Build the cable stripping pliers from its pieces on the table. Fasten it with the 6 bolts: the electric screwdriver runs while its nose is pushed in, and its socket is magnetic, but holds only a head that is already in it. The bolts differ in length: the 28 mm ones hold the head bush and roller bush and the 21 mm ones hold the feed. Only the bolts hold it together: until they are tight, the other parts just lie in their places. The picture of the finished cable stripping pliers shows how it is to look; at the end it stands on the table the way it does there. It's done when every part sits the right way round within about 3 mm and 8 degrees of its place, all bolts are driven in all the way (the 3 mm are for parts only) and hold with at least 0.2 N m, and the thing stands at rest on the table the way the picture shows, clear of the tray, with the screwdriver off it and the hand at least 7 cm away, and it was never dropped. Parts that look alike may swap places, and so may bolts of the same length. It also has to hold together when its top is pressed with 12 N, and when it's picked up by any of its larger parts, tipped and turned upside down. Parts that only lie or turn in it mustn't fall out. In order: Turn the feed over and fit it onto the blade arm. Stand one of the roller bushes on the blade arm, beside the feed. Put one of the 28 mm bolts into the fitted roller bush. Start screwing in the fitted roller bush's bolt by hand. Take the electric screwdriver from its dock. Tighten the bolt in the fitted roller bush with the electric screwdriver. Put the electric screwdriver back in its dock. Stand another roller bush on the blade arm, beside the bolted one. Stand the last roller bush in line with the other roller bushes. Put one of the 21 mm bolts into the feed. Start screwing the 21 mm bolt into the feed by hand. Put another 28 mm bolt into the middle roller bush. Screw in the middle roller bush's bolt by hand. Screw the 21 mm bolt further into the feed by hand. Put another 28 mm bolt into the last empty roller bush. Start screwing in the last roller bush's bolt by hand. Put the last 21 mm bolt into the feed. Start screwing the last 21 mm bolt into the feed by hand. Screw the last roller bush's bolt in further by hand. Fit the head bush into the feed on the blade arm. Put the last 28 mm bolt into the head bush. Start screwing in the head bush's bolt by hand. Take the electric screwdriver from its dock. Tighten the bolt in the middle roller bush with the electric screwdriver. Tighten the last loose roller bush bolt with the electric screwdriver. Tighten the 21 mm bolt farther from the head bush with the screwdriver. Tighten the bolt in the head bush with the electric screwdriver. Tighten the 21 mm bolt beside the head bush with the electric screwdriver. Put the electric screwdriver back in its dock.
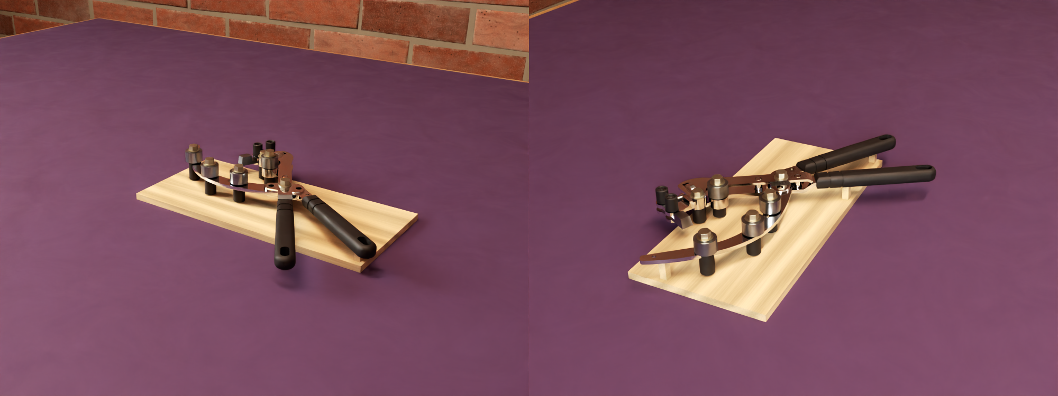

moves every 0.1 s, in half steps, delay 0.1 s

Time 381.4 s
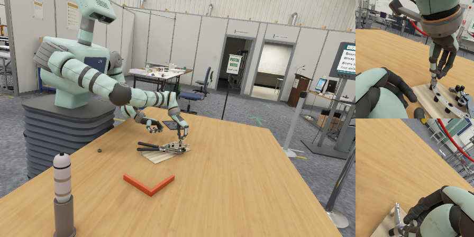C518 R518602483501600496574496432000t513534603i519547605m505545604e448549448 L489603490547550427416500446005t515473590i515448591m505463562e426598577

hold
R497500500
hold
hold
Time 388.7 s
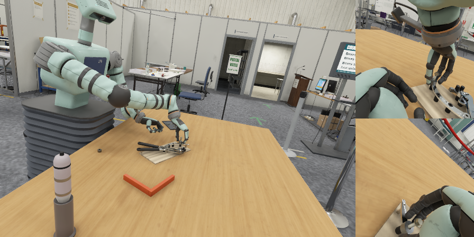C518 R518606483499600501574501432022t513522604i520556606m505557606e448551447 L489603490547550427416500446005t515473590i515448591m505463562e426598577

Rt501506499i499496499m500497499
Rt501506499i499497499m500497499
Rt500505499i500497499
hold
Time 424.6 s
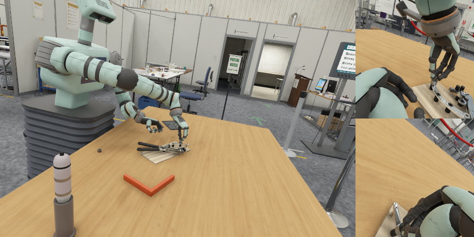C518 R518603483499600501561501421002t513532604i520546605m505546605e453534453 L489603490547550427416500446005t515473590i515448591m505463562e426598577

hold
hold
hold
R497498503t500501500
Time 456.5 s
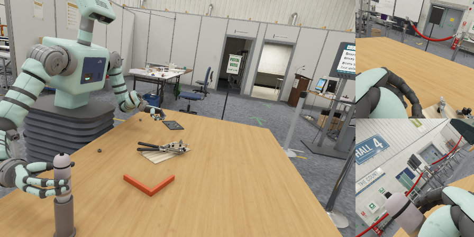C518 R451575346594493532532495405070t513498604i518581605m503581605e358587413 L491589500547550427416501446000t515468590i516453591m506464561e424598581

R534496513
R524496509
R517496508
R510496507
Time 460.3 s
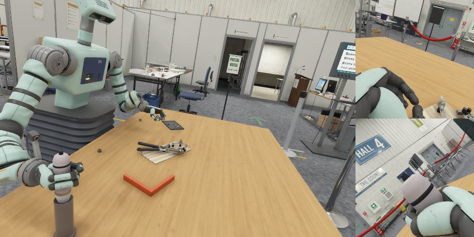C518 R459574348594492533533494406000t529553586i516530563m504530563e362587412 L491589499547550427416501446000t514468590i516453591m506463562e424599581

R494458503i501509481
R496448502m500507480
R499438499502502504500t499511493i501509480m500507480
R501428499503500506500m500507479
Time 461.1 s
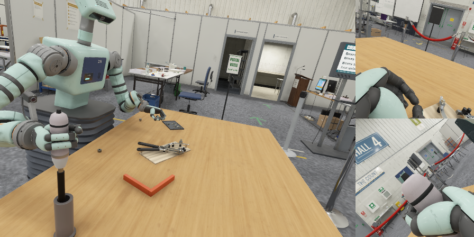C518 R459549348594494532532497405000t529554586i516530563m504528561e348563395 L491589499547550427416501446000t514468590i516453591m506463562e424598581

R500470503t498511492i501509479
R500486503
hold
Ri501509479
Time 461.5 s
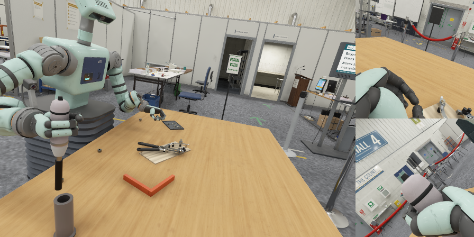C518 R459546348595495532532498405000t529554586i516529562m504528561e347556392 L491589499547550427416501446000t514468590i516453591m506463562e424598581

Rm501508481
hold
hold
Rt498512491
hold
hold
hold
hold
Rt498511492
hold
hold
Ri502509479
hold
Rt498511493
Rm500508482
hold
Ri501509479
hold
hold
hold
hold
hold
hold
hold
Rt497511492
Rm500509482
hold
hold
hold
hold
Rt498510493m500509483
hold
hold
hold
hold
hold
hold
Rt498510494
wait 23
Rm501509483
Rt499510492
hold
hold
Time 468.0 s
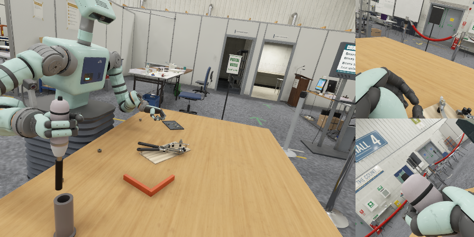C518 R459546348595495532532498405000t530554586i516529562m505528561e347556392 L491589499547550427416501446000t514468590i516453591m506463562e424598581

hold
hold
hold
Rt498509494
Rm500509483
Rt498509495
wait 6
Rm499508483
hold
hold
hold
R499494504t499510493
R500494508 L499498501
R503496517499496501500m500509483 L503498500503500503500
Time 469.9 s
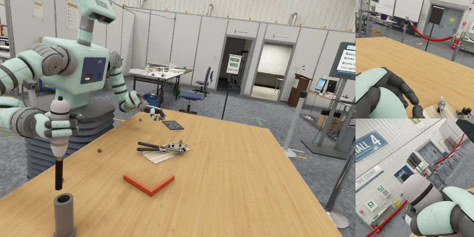C518 R459546348595495532532498405000t530554586i516529562m504528561e346555392 L491589499547550427416501446000t514468590i516453591m506463562e424598581

R511498538499488501500 L514500497512504508500
R522498559500482500500m501509483e513522507 L522502494519508512500
R531500578500476500500e517522505 L529504492523508513500
R534500589499472499500 L534506490526510516500
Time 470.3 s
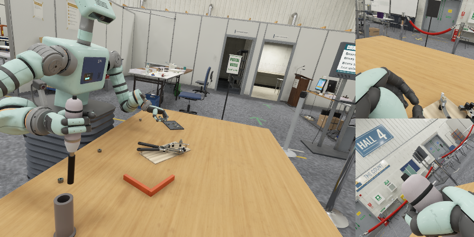C518 R464546360590495544544498410000t530554586i516529562m505528561e349559393 L495591498539562433413501450000t514468590i516453591m506463562e429596576

R533500591499472499500 L533506487529512516500e557474471
R533498591500472500500 L533504487532512516500e568462476
R535500592500472500500 L536504487532510516500e568458476
R539504593499470499500 L536506487530510514500e563456474
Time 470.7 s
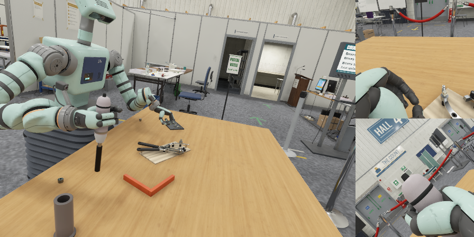C518 R472547381579494562562498421000t530554586i516529562m505528561e354565394 L503594495525581447409500458000t514468590i516453591m506463562e443589570

R539506593499470499500 L535510486530510514500e555458470
R536506593499472499500 L535514486530510514500e551454471
R535506595497472500500 L533524487530512512500e549452474
R536502593499472499500 L531530490527510509500
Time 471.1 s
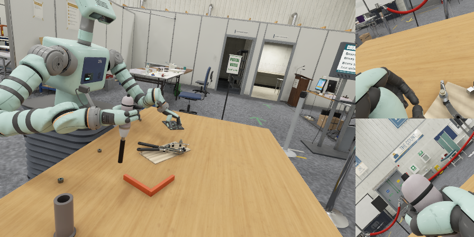C518 R480550402563493577577496436000t530554586i516529562m505528561e364571396 L511599492512593466406500465000t514468590i516453591m506463562e454579564

R535500592500472500500t498509494 L522534494521508506500
R533498594500470500500i501509479 L514534494514506505500
R535500592499470499500m500509483 L506528500
R536502591499472499500 L499518501501500501500
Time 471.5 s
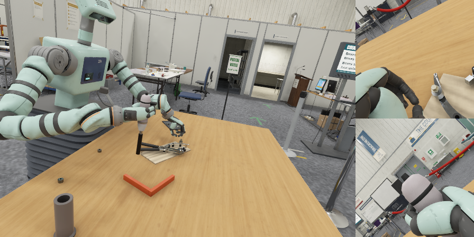C518 R488551422545492589589496455000t530554586i516529562m505528561e377576399 L515607490507597477405500469000t514468590i516453591m506463562e457576560

R535502592500472500500 L499510501500500500500
R536502591497472500500
R537502592499472499500 L499498501
R539502593500472500500
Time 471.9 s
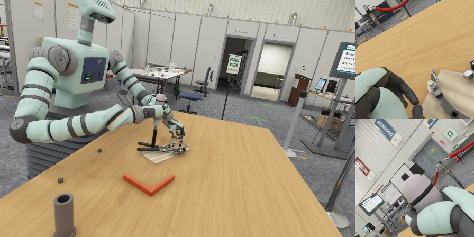C518 R496552442525491596597495474000t530554586i516529562m505528561e391579404 L515609490507597477405500469000t514468590i516453591m506463562e457576560

R539500593500472500500
R536498593499474499500
R535500592499474499500
R536502593497472500500
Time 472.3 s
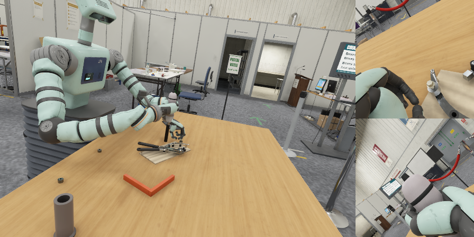C518 R503553460507490599600494493000t530554586i516529562m505528561e404579411 L515609490507597477405500469000t514468590i516453591m506463562e457576560

R536502596499472501500
R535502595500474500500
R536506591499476499500
R533508582499480499500
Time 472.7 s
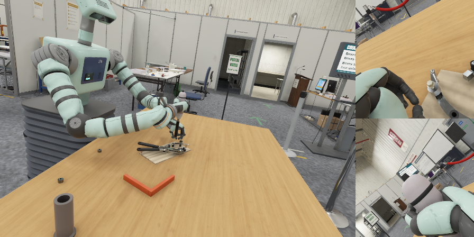C518 R512555483483489598598493516000t530554586i516529562m505528561e424576426 L515609490507597477405500469000t514468590i516453591m506463562e457576560

R524514566499486499500
R515520549497492500500
R507520534
R504516523
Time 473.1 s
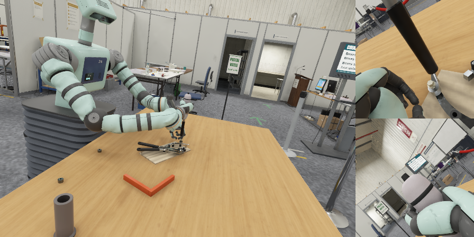C518 R516560494475489596597493524000t530554586i516529562m505528561e431574436 L515609490507597477405500469000t514468590i516453591m506463562e457576560

R502508513t497510494
R500502506
hold
hold
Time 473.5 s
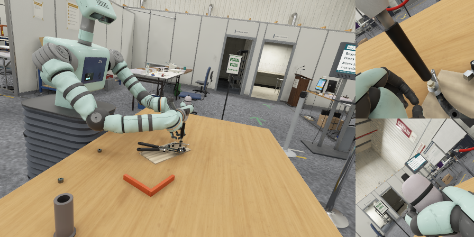C518 R517562496476489596597493524000t530554587i516529562m505528561e431574438 L515609490507597477405500469000t514468590i516453591m506463562e456576560

hold
Rt498510493m499509484
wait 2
R497496503499500499500
Rt499510493m500509485
hold
R497494500m501509485
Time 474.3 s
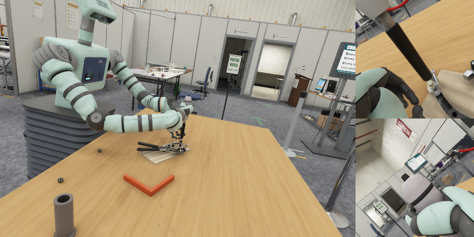C518 R517562496476490596597493524000t530554586i516529562m504528561e431574438 L515609490507597477405500469000t514468590i516453591m506463562e457576560

hold
hold
hold
hold
hold
hold
hold
Ri502509480
hold
hold
hold
Rm500510485
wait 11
Ri501510480m499510486
hold
hold
Rt497509494
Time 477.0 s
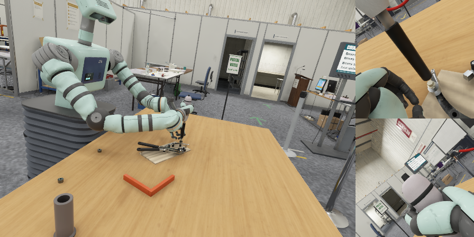C518 R517562496476490596597493524000t530554586i516529562m504528561e431574438 L515609490507597477405500469000t514468590i516453591m506463562e457576560

Rm500509485
hold
hold
hold
Rm501509485
hold
Rt499509494
hold
hold
hold
hold
hold
hold
hold
Rm500509485
hold
hold
hold
Ri502509480
hold
hold
hold
hold
hold
hold
hold
hold
hold
hold
Rm500509484
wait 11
Rt497509494
hold
Ri501510480
hold
hold
Rt498509494
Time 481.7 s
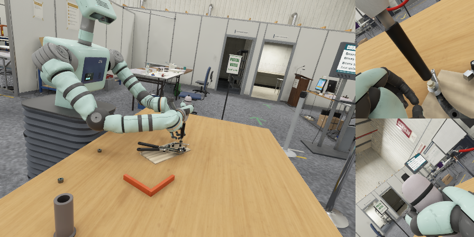C518 R517562496476490596597493524000t530554586i516529562m505528561e431574438 L515609490507597477405500469000t514468590i516453591m506463562e457576560

hold
hold
hold
hold
Rt499509494m500509485
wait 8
Ri502510480
hold
hold
hold
hold
Rt498509494
hold
hold
hold
hold
R496498502 L499498501
R494500503 L499502501
R494504503 L499506501
R496506502 L499510501
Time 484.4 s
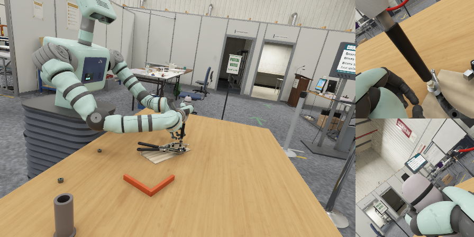C518 R516562496476490596597493524000t530554586i516529562m505528561e431575438 L515610490507597477405500469000t514468590i516453591m506463562e456576560

R497506503 L499512501
R497504503 L499510501e506494500
R497500500 L499508501
R497498500 L499506501
